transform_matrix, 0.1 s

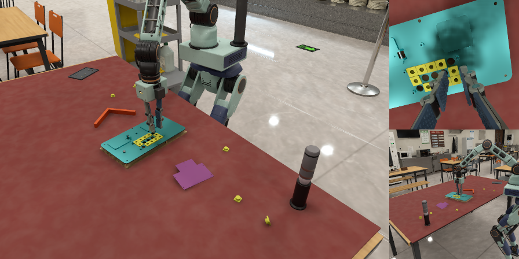R 560 192 69, 0 0 -100, -100 5 0, 24. Base. Camera 1172 901 671, -63 -53 -56, -64 77 -1
matrix: -0.046 -0.999 0.000 0.560 -0.999 0.046 -0.003 0.192 0.003 0.000 -1.000 0.069; gripper: 0.024
base: 0.000 0.000 0.000

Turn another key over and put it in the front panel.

matrix: -0.054 -0.999 -0.006 0.560 -0.999 0.054 0.004 0.191 -0.003 0.006 -1.000 0.072
